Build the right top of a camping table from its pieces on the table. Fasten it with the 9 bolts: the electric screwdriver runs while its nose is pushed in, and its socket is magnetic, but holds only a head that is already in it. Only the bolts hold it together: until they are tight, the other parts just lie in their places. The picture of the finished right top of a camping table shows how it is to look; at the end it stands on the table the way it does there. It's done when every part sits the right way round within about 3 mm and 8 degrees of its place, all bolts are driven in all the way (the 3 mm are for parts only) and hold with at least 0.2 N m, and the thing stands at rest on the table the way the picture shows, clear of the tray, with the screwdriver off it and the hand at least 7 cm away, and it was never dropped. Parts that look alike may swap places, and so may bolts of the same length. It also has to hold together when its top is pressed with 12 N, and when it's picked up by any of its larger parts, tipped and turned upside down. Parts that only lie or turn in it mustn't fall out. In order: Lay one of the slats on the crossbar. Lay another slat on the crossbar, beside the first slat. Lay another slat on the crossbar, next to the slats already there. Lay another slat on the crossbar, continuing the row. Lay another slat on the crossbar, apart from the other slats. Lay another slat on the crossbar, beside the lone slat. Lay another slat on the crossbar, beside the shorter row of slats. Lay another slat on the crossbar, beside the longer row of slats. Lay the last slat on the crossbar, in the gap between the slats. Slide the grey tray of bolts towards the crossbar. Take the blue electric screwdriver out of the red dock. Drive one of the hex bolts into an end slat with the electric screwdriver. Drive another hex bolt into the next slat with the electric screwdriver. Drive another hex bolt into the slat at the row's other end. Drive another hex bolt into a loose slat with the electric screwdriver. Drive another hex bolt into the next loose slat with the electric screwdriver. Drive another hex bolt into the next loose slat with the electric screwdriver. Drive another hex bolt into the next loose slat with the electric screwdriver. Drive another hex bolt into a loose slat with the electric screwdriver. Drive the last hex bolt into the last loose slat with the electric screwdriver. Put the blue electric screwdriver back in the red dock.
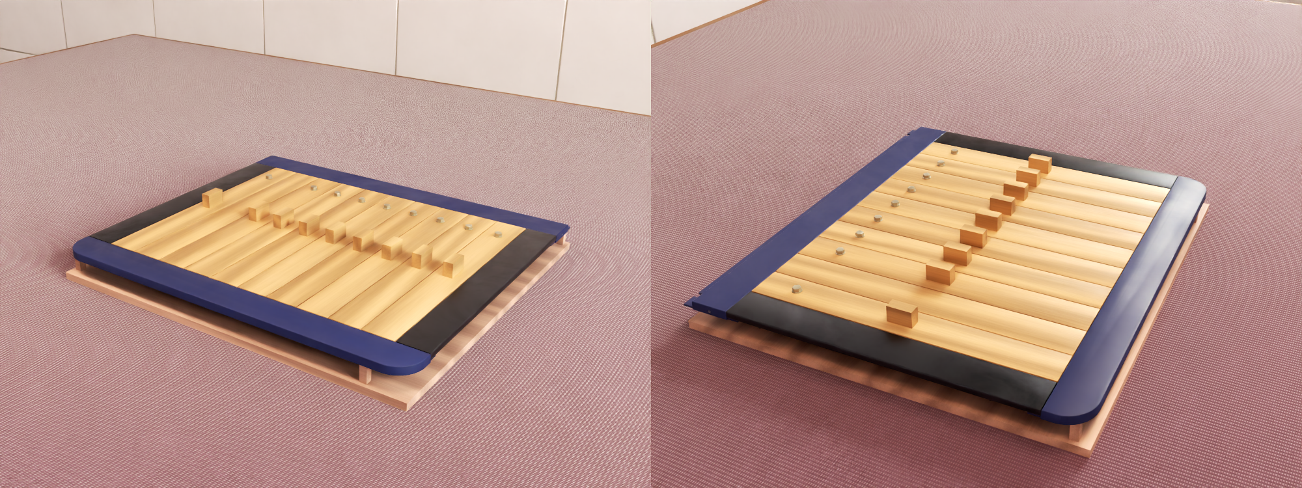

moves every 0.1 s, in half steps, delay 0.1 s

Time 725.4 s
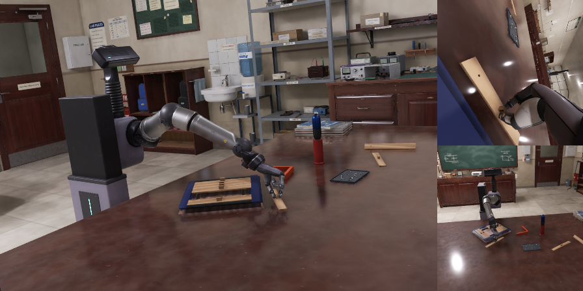C512 R536624630502593464600497497000t513531604i514546605m506537553r492535548e452552674

R498454501
R498444501
R498442501
R499452503
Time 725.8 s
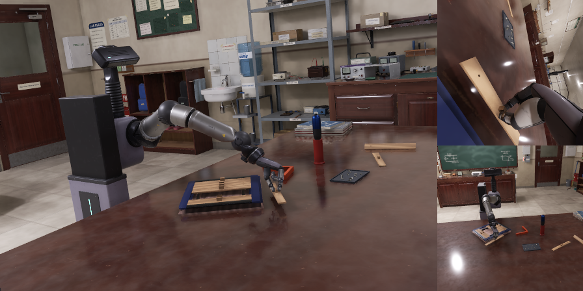C512 R536617630502593464600497497000t513531604i514546605m506538553r492536547e451550674

R499468503
R499484503t502511496
Ri501490496
hold
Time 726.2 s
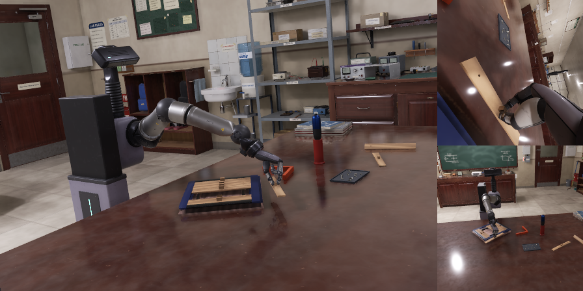C512 R536612630502593464600497497000t513531604i514546605m506538553r492536547e449548675

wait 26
Rt501511496
hold
hold
hold
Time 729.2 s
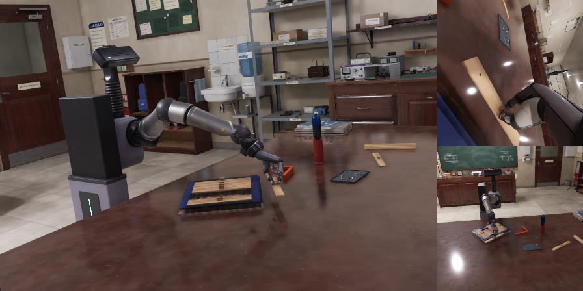C512 R536612630502593464600497497000t513531604i514546605m506538553r492536547e449548675

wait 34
R498496504
R496484505500504500500
R490476506500508500500
R471476510499522498500
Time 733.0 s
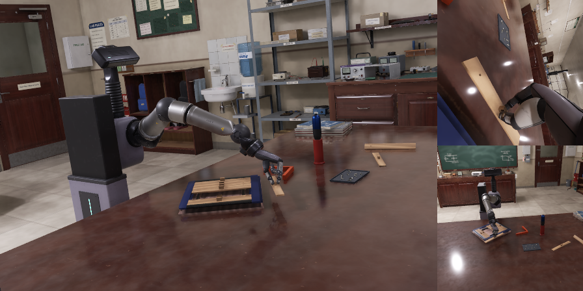C512 R536611630502593464600497497000t513531604i514546605m506538553r492536547e449547675

R453484511499534498500
R442492511499544498500
R440496505499550498500
R443498498499550498500
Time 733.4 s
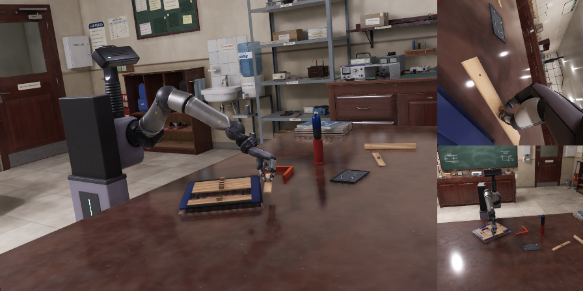C512 R529609632496593464598496478000t513531604i514546605m506538553r492536547e450537682

R447498489499552498500
R450498483499552498500
R455498478497552499500
R457498479497550499500
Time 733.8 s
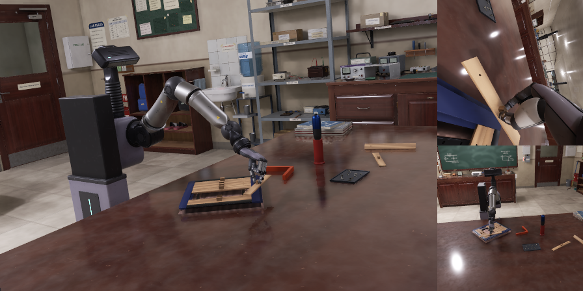C512 R521609630487593466587495452000t513531604i514546605m506538553r492536547e457530694

R457498479498550501500
R457496481498550501500
R457496486499552503500
R456494491499552503500
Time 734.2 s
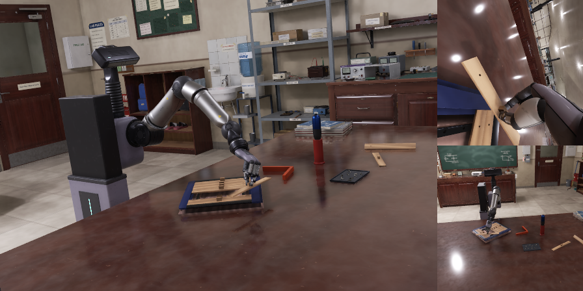C512 R513609626477593472568495427000t513531604i514546605m506538553r492536547e465531703

R455494498499550503500
R453492507499550503500
R451492515500550504500
R449492523500550504500
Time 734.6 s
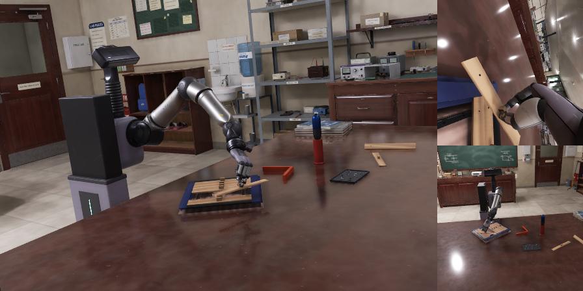C512 R507609626470593478548495412000t513531604i514546605m506538553r492536547e469533707

R448496530500550504500
R447500536501552506500
R446502543501552506500
R443504549501552506500
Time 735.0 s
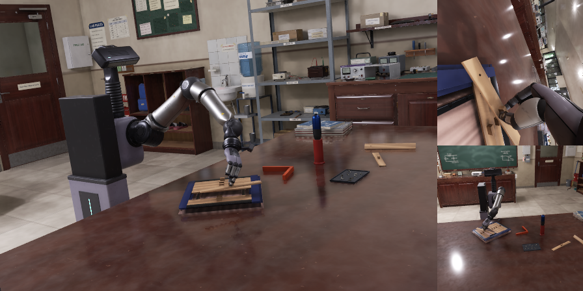C512 R499608630462592489522497402000t513531604i514546605m506538553r492536547e472533712

R444504551501548506500
R453510543500538504500
R466512529500528504500
R481510516
